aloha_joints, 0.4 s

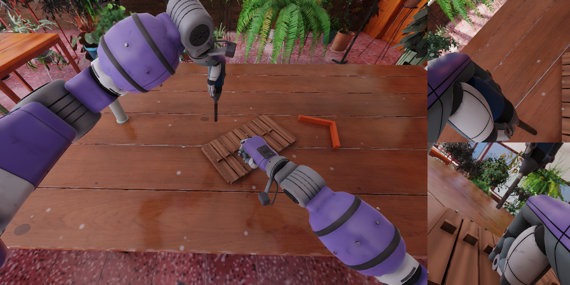R joints 58 33 -55 108 18 -27 24, 521 32 27, 39 38 -84, 59 59 54, 0, tips 21 44 81, 18 47 124, 6 44 74, -10 40 66. L joints 97 37 -53 97 47 -88 41, 616 152 186, -3 1 -100, -100 6 3, 27, tips 16 -27 123, 22 -71 125, 4 -69 124, -12 -68 122. Torso joints 365. Base. Head 17 50. Camera 179 22 480, 61 19 -77, 29 -96 0
[1.696, 0.638, -0.917, 1.692, 0.824, -1.541, 0.724, 0.29, 0.016, -0.027, 0.123, 0.022, -0.071, 0.125, 0.004, -0.069, 0.124, -0.012, -0.068, 0.122, 1.011, 0.580, -0.968, 1.879, 0.320, -0.474, 0.413, 0.00, 0.021, 0.044, 0.081, 0.018, 0.047, 0.124, 0.006, 0.044, 0.074, -0.010, 0.040, 0.066, 0.365, 0.000, 0.000, 0.000, 0.298, 0.874]

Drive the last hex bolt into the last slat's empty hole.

[1.729, 0.443, -0.999, 1.585, 0.762, -1.524, 0.753, 0.14, 0.020, -0.058, 0.111, 0.020, -0.052, 0.119, 0.005, -0.062, 0.122, -0.012, -0.068, 0.122, 1.010, 0.581, -0.968, 1.881, 0.320, -0.474, 0.414, 0.00, 0.021, 0.044, 0.081, 0.017, 0.048, 0.125, 0.006, 0.044, 0.074, -0.010, 0.041, 0.066, 0.365, 0.000, 0.000, 0.000, 0.297, 0.874]
